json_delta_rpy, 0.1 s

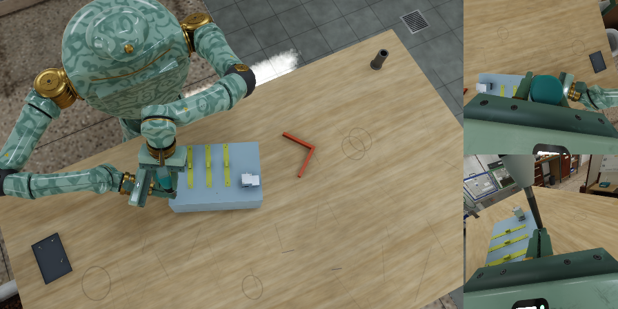R 551 -48 229, 55 78 -30, 82 -58 -1, 3. L 563 -43 397, 40 -23 -89, -50 -86 0, 33. Base. Camera 863 8 1384, -29 13 -95, 43 90 0

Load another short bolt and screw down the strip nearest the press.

{"right": {"position": {"x": 0.1, "y": 0.7, "z": 0.0}, "rotation": {"roll": 0.5, "pitch": -0.5, "yaw": 0.0}, "grip": 0.04}, "left": {"position": {"x": -0.9, "y": -1.1, "z": -1.0}, "grip": 0.00}}
